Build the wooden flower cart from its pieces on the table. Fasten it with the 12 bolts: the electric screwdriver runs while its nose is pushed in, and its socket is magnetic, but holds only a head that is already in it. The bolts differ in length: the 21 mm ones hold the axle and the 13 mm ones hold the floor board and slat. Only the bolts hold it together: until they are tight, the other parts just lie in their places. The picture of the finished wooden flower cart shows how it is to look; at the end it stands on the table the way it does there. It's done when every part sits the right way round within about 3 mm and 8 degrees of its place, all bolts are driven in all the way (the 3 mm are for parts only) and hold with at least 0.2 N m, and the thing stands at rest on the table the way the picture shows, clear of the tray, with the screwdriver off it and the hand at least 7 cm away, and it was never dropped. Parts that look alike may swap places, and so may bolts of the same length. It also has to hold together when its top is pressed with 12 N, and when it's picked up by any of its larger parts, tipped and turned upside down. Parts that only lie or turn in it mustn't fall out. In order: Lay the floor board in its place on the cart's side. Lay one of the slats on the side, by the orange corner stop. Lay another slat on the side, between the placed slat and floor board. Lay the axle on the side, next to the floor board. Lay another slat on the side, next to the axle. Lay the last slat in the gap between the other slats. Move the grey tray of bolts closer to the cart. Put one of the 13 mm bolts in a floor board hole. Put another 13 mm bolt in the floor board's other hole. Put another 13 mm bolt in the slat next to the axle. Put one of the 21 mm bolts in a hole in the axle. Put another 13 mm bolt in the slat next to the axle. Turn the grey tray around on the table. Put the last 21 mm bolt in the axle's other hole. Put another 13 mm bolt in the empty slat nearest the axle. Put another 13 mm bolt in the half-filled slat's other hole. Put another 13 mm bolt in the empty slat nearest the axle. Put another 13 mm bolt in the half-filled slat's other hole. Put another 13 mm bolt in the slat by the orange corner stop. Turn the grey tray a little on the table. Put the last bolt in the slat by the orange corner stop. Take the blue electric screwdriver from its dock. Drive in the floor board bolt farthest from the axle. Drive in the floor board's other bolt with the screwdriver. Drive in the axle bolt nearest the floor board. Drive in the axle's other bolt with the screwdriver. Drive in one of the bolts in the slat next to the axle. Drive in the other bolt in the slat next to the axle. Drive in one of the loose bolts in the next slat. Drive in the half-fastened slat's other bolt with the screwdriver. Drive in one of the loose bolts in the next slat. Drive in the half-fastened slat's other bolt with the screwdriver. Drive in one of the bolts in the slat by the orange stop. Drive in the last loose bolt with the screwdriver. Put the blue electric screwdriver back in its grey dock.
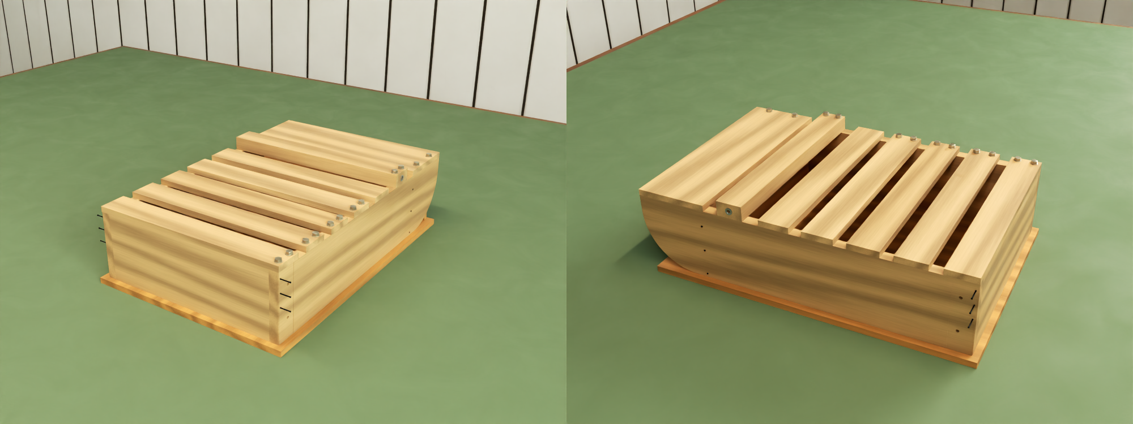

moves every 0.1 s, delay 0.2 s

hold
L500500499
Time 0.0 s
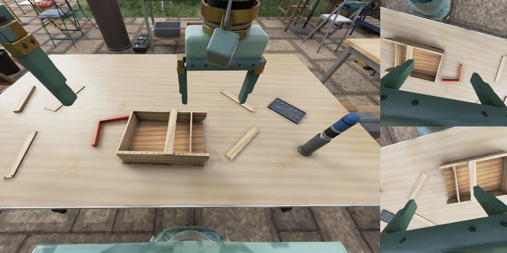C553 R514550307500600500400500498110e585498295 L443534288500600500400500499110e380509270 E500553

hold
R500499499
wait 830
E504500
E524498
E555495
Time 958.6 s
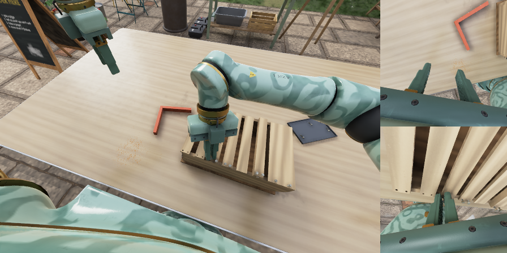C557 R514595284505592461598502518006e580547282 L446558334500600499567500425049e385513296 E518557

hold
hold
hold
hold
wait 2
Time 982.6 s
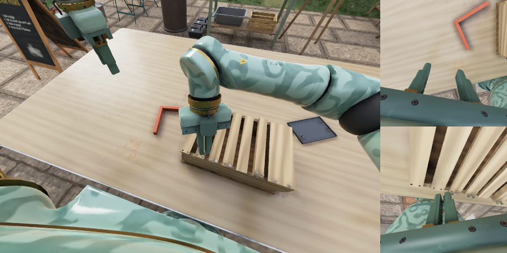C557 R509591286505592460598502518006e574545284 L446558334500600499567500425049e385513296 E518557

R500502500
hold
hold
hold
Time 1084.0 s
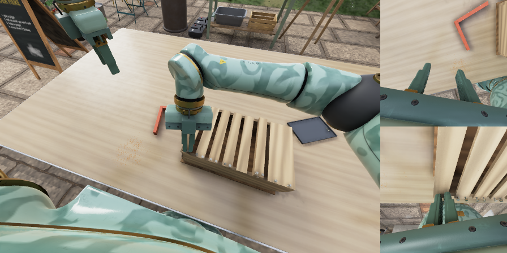C557 R498595290497591460600503499006e567542286 L446558334500600499567500425049e385513296 E518557

hold
hold
R499500500
R498500499
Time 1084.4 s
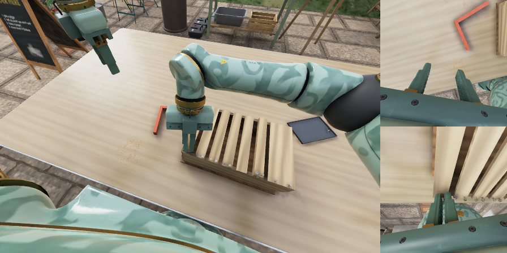C557 R498595290497591460600503499006e568542286 L446558334500600499567500425049e385513296 E518557

R498501499
hold
R500500499
hold
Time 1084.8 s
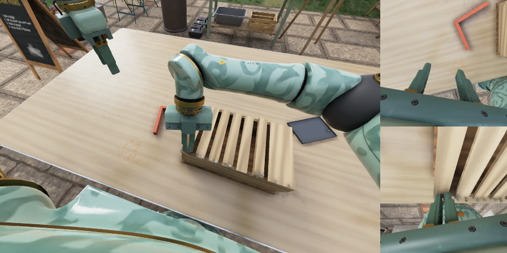C557 R498595290497591460600503499006e567542286 L446558334500600499567500425049e385513296 E518557

hold
hold
hold
hold
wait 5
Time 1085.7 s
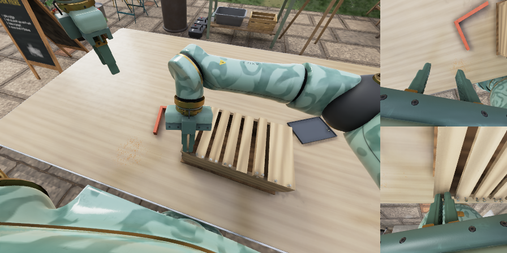C557 R498595290497591460600503499006e567542286 L446558334500600499567500425049e385513296 E518557

hold
hold
hold
hold
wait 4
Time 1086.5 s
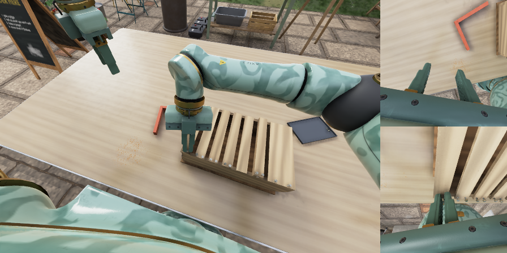C557 R498595290497591460600503499006e567542286 L446558334500600499567500425049e385513296 E518557

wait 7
R501499499
hold
R502500499
R502500499
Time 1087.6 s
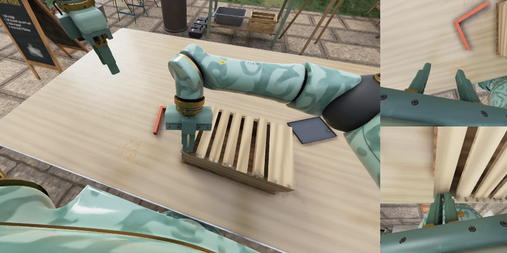C557 R498595290497591460600503499006e568542286 L446558334500600499567500425049e385513296 E518557

R502500499
R502500499
hold
hold
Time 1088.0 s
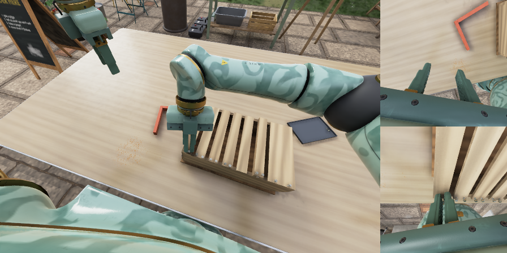C557 R499595290497591460600503499006e569542286 L446558334500600499567500425049e385513296 E518557

hold
hold
hold
hold
